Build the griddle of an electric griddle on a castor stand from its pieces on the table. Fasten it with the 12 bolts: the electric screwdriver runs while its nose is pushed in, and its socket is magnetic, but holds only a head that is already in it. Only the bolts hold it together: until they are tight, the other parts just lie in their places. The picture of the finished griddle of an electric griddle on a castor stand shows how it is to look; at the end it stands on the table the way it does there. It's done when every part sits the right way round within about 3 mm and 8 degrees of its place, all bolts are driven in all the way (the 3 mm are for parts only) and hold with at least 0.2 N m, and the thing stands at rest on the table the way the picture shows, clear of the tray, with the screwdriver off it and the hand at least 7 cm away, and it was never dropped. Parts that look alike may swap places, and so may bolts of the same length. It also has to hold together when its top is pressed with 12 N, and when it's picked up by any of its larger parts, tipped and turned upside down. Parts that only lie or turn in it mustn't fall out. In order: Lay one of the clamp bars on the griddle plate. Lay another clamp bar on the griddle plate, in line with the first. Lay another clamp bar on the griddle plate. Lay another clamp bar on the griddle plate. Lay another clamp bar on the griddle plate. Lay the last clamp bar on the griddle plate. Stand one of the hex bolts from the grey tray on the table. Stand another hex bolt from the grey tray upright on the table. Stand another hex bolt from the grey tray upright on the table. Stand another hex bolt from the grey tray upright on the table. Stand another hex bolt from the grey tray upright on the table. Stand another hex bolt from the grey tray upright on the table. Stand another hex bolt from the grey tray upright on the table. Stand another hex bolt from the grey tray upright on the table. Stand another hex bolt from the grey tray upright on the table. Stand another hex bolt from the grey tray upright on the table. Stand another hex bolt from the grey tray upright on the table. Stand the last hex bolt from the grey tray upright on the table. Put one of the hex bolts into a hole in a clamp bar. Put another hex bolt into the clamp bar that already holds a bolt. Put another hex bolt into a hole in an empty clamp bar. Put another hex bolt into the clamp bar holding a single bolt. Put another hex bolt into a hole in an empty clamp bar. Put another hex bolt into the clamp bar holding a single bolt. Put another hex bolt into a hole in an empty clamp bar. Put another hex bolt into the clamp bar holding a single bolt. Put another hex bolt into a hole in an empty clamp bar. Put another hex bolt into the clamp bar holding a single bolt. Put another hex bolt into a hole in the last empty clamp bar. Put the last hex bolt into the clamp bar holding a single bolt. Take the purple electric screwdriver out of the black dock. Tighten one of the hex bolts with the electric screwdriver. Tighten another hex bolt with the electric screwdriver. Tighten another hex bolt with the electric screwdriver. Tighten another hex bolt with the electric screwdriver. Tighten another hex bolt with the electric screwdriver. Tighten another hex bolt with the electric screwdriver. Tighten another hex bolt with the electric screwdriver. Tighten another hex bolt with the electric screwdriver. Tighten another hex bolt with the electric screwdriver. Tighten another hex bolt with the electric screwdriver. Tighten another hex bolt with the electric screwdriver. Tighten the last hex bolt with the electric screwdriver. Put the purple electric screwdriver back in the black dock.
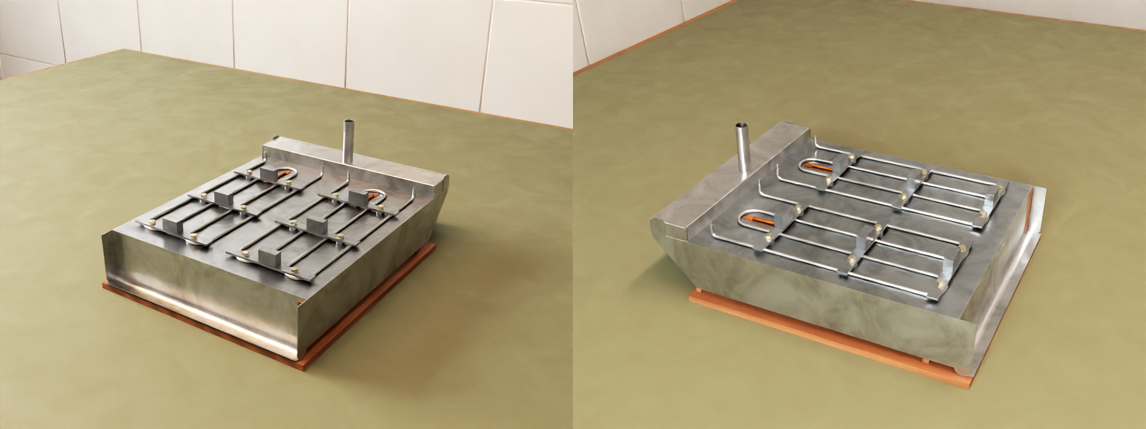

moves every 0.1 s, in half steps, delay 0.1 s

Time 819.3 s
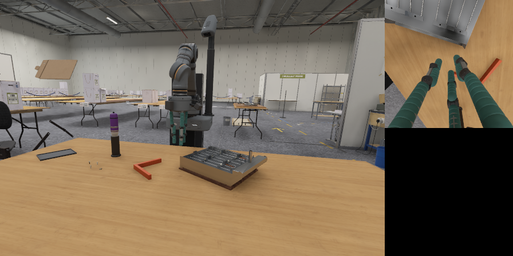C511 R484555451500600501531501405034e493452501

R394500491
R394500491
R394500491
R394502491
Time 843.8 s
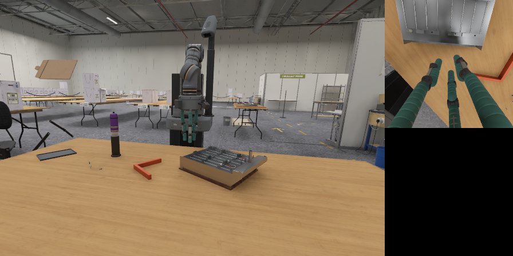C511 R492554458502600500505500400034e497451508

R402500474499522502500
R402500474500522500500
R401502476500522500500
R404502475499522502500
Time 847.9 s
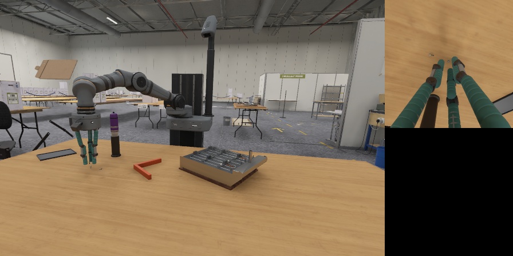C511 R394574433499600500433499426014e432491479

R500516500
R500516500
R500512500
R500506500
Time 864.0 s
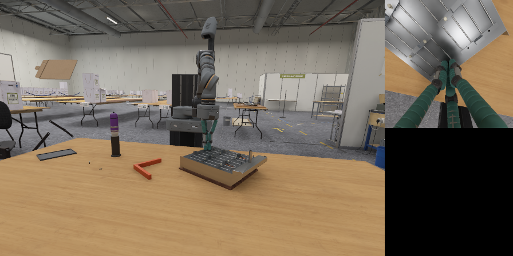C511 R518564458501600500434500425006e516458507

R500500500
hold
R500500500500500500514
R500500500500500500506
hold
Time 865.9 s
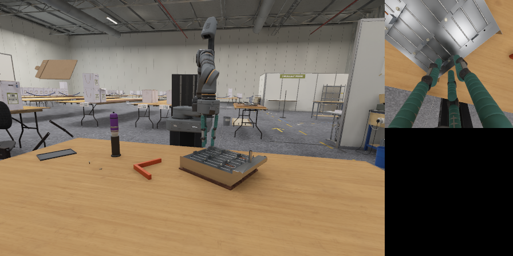C511 R518558458501600500434500425034e515456510

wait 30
R500496500
R500488500
R496484499
R487484498500498500500
R471488496500494500500
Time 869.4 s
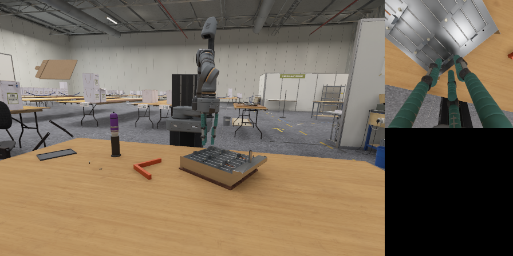C511 R518556458501600500434500425034e515456511

R452494494500488500500
R432498494500484500500
R416500492500482500500
R404502491500478500500
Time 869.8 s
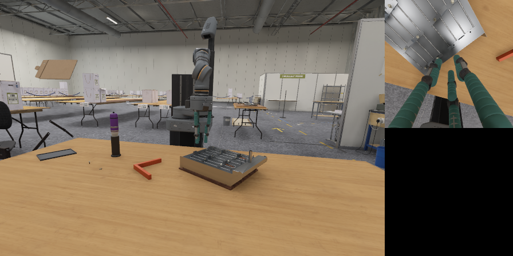C511 R506555457501600500442500419034e507455509

R398500489500476500500
R396498489502476501500
R394498491502476501500
R396500492500476500500
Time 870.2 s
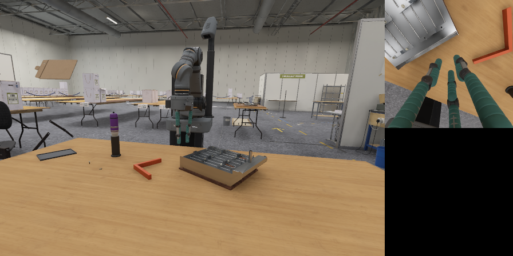C511 R483554454501600500457501410034e495455505

R394498491500476500500
R393498490499476502500
R396500489499476502500
R397500490500478500500
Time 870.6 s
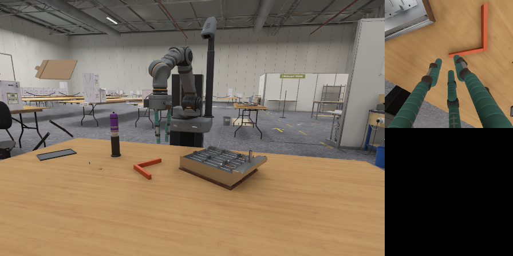C511 R460554452501600500475500403034e480457500

R396500489500478500500
R393502490499476502500
R394502488499476502500
R397500488499476502500
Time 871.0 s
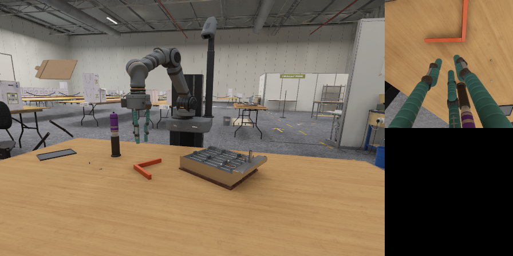C511 R436554450501600501493501400034e464461495

R396502489499476502500
R394502491498476499500
R396502489498478499500
R396502489499478502500
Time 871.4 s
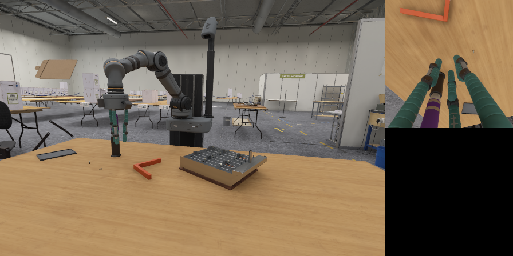C511 R413555448501600501511501401034e446468491

R400502490499478502500
R410506490499480502500
R426516492497484500500
R448530493497488500500
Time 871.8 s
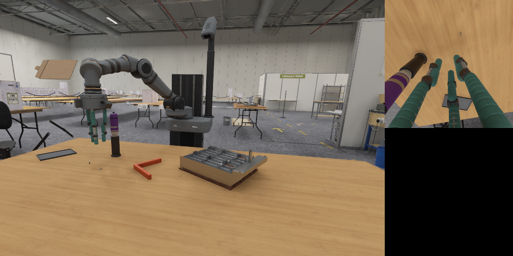C511 R393556446501600501527501404034e430478489

R468546496499492502500
R485556496
R496556499
R500544500
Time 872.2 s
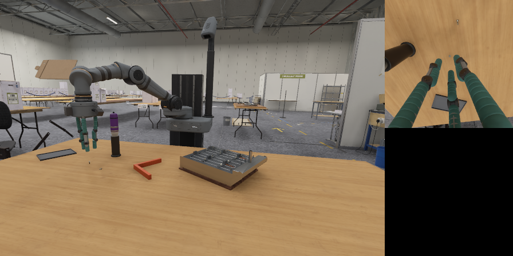C511 R386566445501600501531500405034e426484487

R501530498
R500520500
R500512500
R500506500
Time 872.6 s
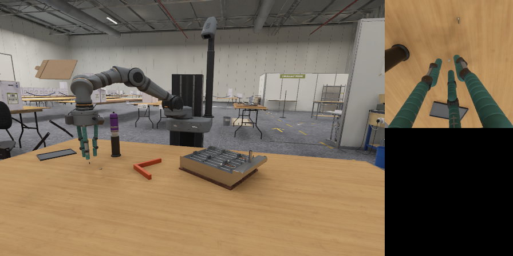C511 R386573445501600500531500405034e426486486

hold
hold
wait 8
R500500500500500500481
R500504500
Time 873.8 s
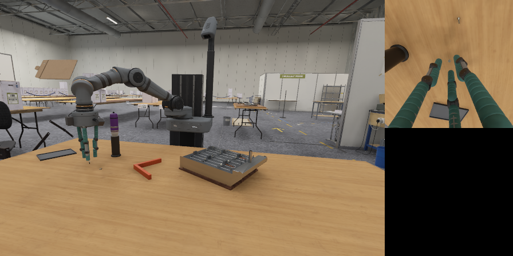C511 R386573445500600500531500405034e426485486

R498508499
R500512497
R500512497501500498500
R500514500
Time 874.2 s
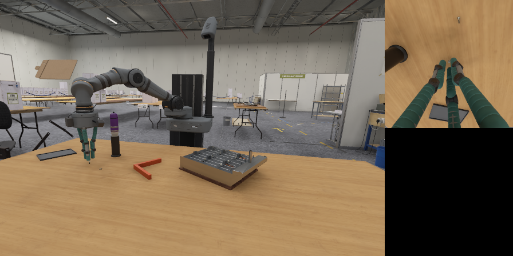C511 R386575445500600500531500405015e426486486

R499516502
R500514500
R500510500
R500506500
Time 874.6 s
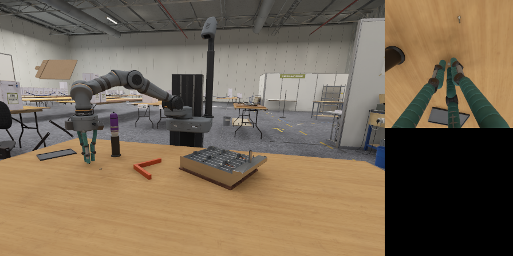C511 R386578445501600501531500405015e425488485

hold
hold
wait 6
R500500500500500500485
hold
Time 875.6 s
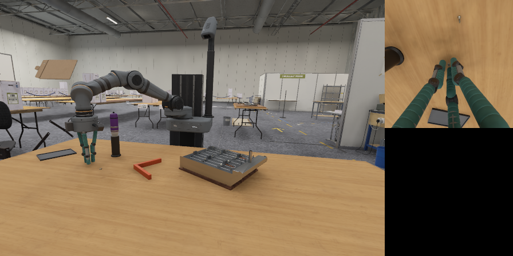C511 R386578445501600501531500405015e425489485

hold
hold
hold
hold
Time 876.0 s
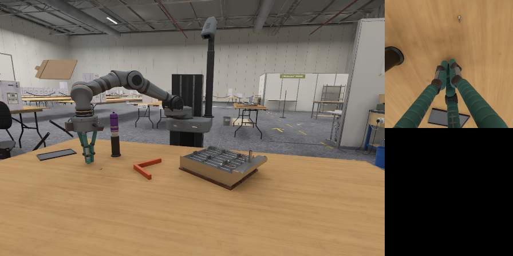C511 R386578445501600501531500405006e425489485

hold
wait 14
R500494500
R502488501
R510484500
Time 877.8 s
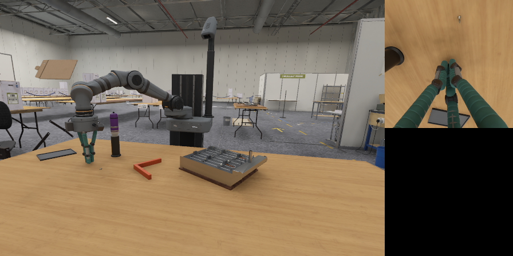C511 R386578445501600501531500405006e425489485

R524484501
R544488501
R564490501
R583486502
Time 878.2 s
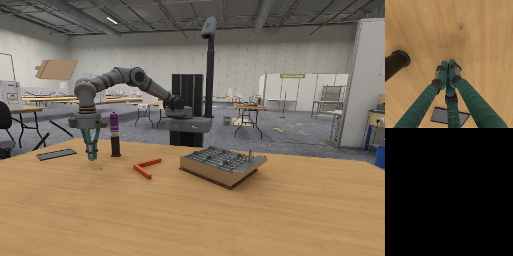C511 R393575445501600500531500405006e433481486

R595484504
R602486504
R605488504
R604486501
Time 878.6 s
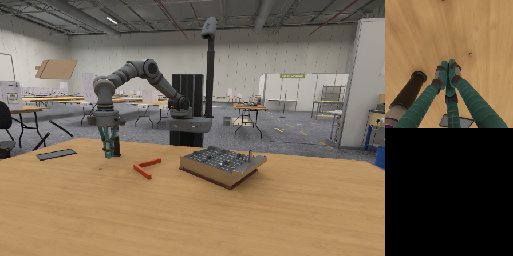C511 R412572446501600500531500405006e445474487

R603486502
R602486504
R605486504e580476510
R604486501
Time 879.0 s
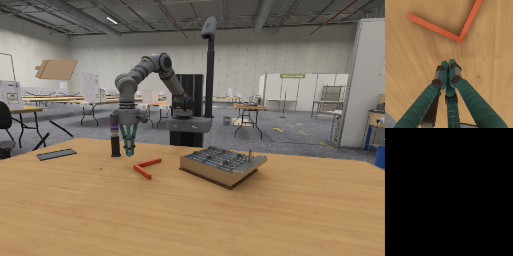C511 R437569446501600500531500405006e466465490

R606486499
R603486500500498500500
R603484502
R606484505
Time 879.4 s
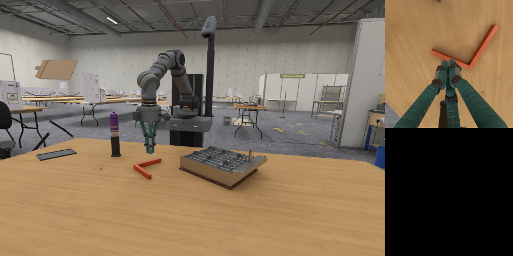C511 R457566446500600500532500405006e478462492

R605486504
R603488502
R603486500
R602486501
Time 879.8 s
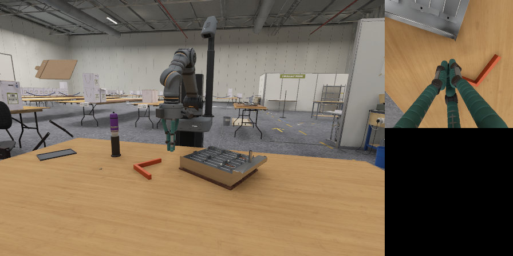C511 R484562447500600500532500405006e496458497

R594486501500500500500
R579488502
R562492501
R540500500
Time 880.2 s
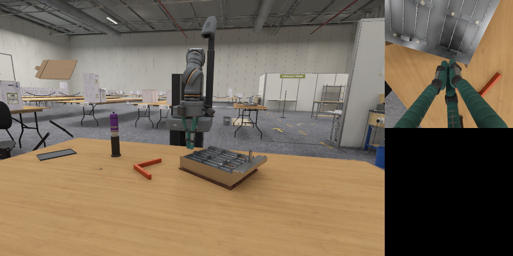C511 R503559447500600500532500405006e506458499

R524504501
R510506500
R503506500
hold
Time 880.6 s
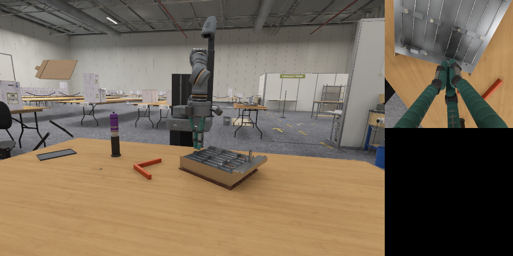C511 R507560447500600501532500405006e507458499

hold
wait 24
R500502500
R503502500
R504504498
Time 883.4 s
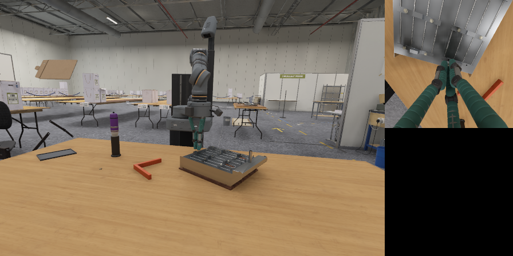C511 R507561447500600500532500405006e507458498

R507506498500500497500
R506506499
R502506501
R500504500
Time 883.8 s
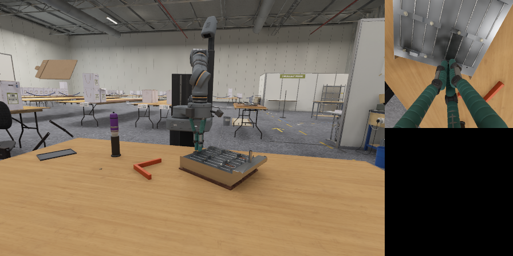C511 R509562447502600500532500405006e507459498

R500504500
hold
hold
hold
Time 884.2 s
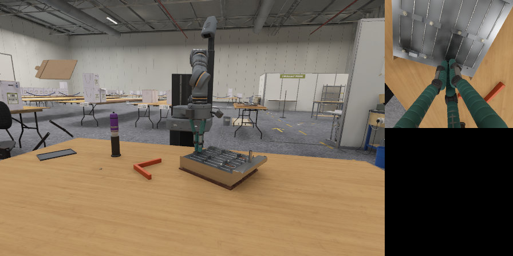C511 R509562447502600500532500405006e507459498

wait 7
R500502500
R500506500
R500510500e502512501
R500510500
R500506500
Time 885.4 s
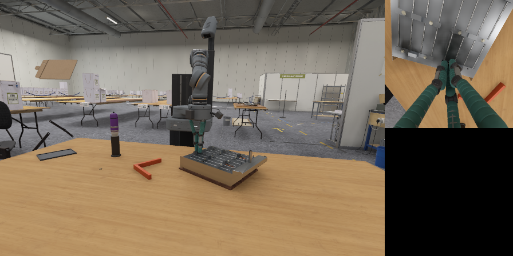C511 R508564447502600500532500405006e507460497

R500500500
hold
hold
hold
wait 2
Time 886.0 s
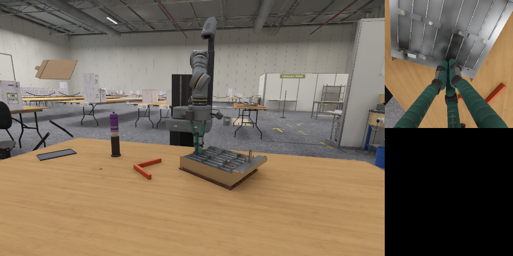C511 R509564447502600500532500405006e508461498

hold
hold
hold
hold
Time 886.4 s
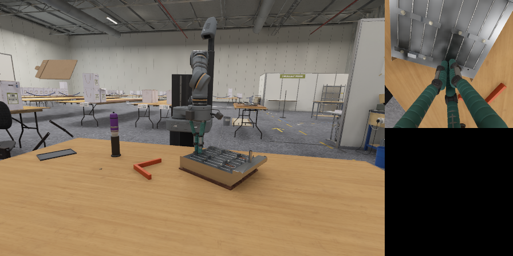C511 R509564447502600500532500405006e507461498

hold
hold
R500502500
R500504500
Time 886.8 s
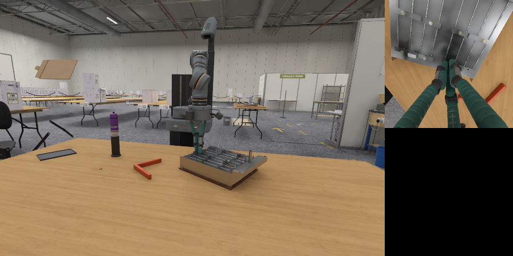C511 R509564447502600500532500405006e507461498

R500504497
hold
R501504498
hold
